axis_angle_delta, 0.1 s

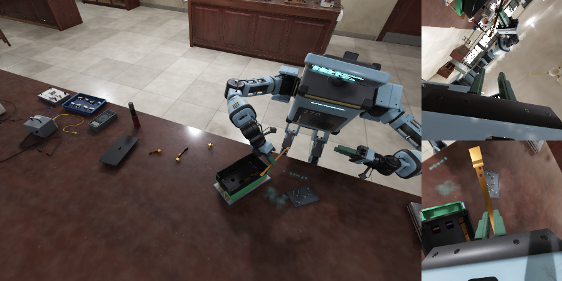R 574 -193 217, 0 63 -78, 53 66 53, 10. L 429 73 282, 0 -100 8, 50 7 86, 30. Base. Camera 1272 -223 1009, -65 -26 -72, -39 92 1

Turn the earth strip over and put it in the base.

right position: 1.5 -4.5 -2.3; rotation: -1.00 -0.01 0.01 14.0; gripper: 0.8
left position: 0.0 -0.1 0.0
